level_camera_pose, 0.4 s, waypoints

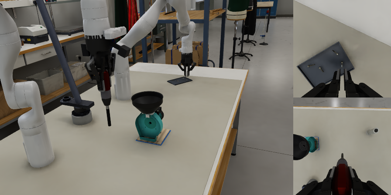R -146 254 736, 0 100 1, -40 1 -92, 30. L 245 547 1669, 0 100 -1, 100 0 -2, 8. Camera 605, -2 39 92, 100 6 0
R464564434500600501460501408030 L561637667500600499600500498008

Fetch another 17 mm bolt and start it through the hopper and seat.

R464563434500600501460501408000 L561645667500600500600500499008
